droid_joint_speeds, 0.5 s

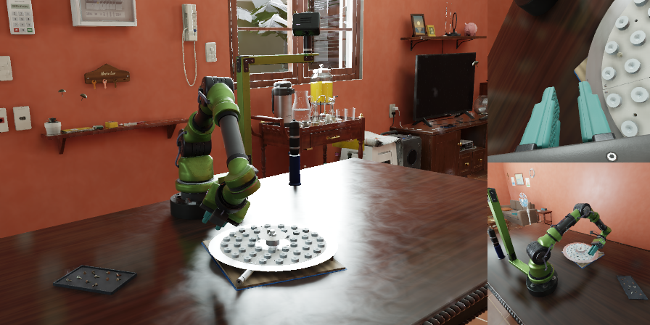R joints 18 53 -7 74 -53 134 -20, 320 -159 848, -78 18 -60, 56 65 -52, 24. Camera 1256 -786 1228, -77 60 -21, 62 79 -3

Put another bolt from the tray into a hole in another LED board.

[0.02, -0.06, -0.20, 0.01, 0.24, -0.29, 0.69, 0.74]
